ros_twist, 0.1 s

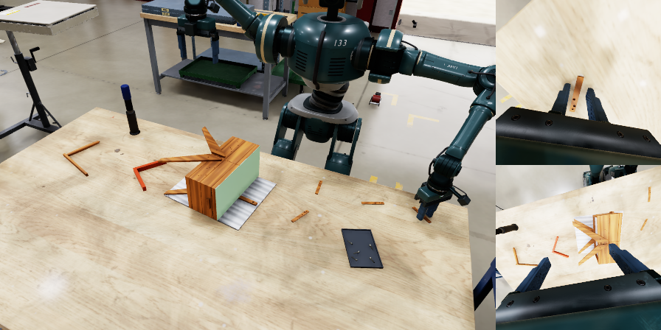R 384 -336 452, 0 0 -100, 0 100 0, 110. L 315 476 17, 0 0 -100, 72 -69 0, 30. Base. Camera 1321 270 860, -72 -33 -61, -42 91 1

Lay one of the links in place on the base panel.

right_twist: {linear: {x: 0.000, y: 0.000, z: 0.000}, angular: {x: 0.00, y: 0.00, z: 0.00}}
right_gripper: {position: 0.110}
left_twist: {linear: {x: 0.001, y: -0.001, z: -0.007}, angular: {x: 0.00, y: 0.00, z: 0.00}}
left_gripper: {position: 0.030}
cmd_vel: {linear: {x: 0.000, y: 0.000}, angular: {z: 0.00}}
